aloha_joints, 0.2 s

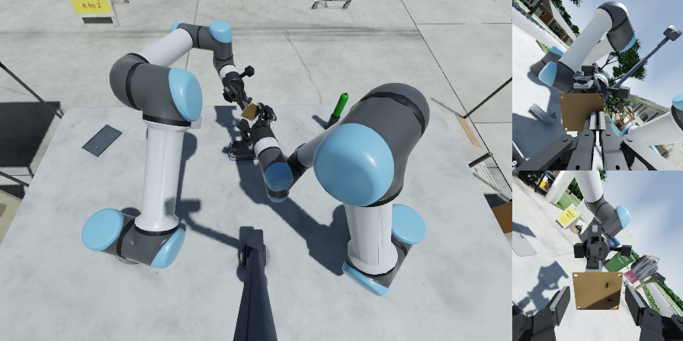R joints 47 29 130 239 122 -40, 439 -1 235, 96 25 -14, 28 -66 70, 75. L joints 15 50 55 11 56 43, 471 30 244, -94 -33 6, -19 67 71, 4. Camera -96 -1 845, 46 -1 -89, -2 -100 0
[0.265, 0.879, 0.966, 0.200, 0.978, 0.756, 0.04, 0.825, 0.502, 2.270, 4.175, 2.130, -0.692, 0.88]

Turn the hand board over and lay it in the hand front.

[0.265, 0.879, 0.966, 0.199, 0.979, 0.756, 0.00, 0.832, 0.496, 2.277, 4.176, 2.137, -0.691, 0.88]
